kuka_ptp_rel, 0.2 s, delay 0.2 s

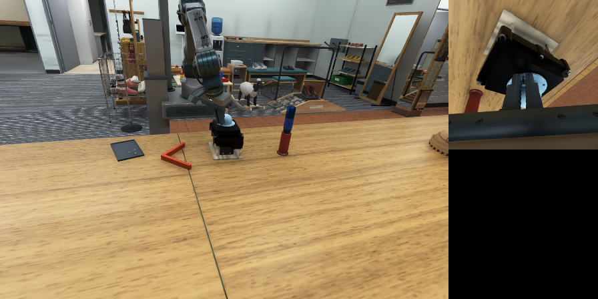R joints 103 42 11 80 9 72 -128, 59 -550 143, 29 21 -93, -52 86 3, 6. Torso joints 453. Base. Camera -184 -1333 458, 28 84 -47, 95 -29 6

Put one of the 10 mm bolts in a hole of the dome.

PTP_REL {A1 0.01, A2 0.16, A3 -0.01, A4 0.13, A5 -0.01, A6 -0.28, A7 -0.07}
GRIP(3.7)
